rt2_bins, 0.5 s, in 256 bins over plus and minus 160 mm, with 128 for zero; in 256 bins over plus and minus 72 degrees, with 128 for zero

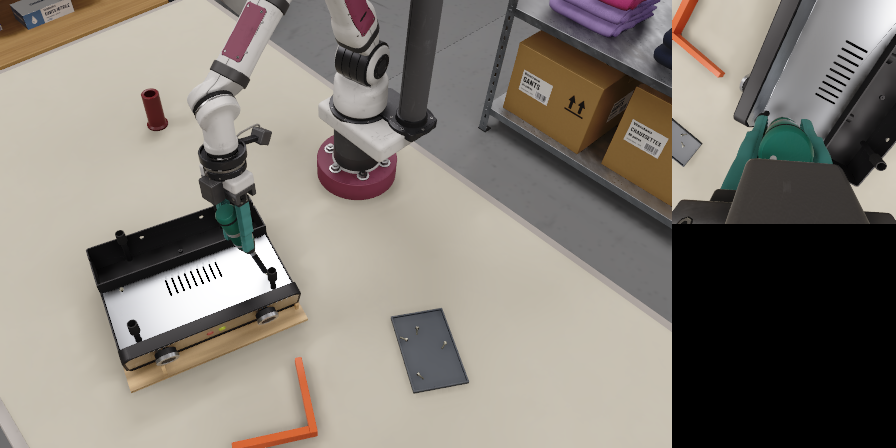R 372 111 176, 7 15 -99, 11 -98 -14, 35. Camera 692 695 970, -44 -48 -76, -75 66 1

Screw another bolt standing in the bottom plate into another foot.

0 126 130 126 127 127 128 255
